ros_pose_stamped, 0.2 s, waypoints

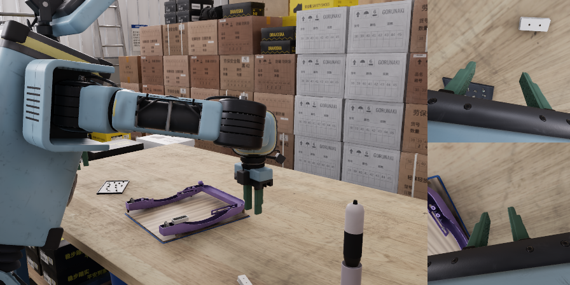R 490 -346 86, 0 0 -100, -16 -99 0, 32. L 387 483 73, 1 -14 -99, 74 67 -9, 76. Base. Camera -327 -1058 514, 67 71 -22, 72 -69 -2
right_pose: {position: {x: 0.4905, y: -0.3458, z: 0.0855}, orientation: {x: -0.997, y: 0.080, z: -0.001, w: 0.000}}
right_gripper: {position: 0.0319}
left_pose: {position: {x: 0.3866, y: 0.4830, z: 0.0733}, orientation: {x: 0.401, y: 0.913, z: -0.063, w: 0.035}}
left_gripper: {position: 0.0763}
base: {forward: 0.0000, left: 0.0000, turn_left: 0.000}

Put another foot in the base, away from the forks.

right_pose: {position: {x: 0.4900, y: -0.3451, z: 0.0864}, orientation: {x: -0.997, y: 0.077, z: 0.002, w: 0.001}}
left_pose: {position: {x: 0.3650, y: 0.5560, z: 0.0553}, orientation: {x: 0.323, y: 0.946, z: -0.005, w: 0.004}}
base: {forward: 0.0004, left: -0.0002, turn_left: 0.000}
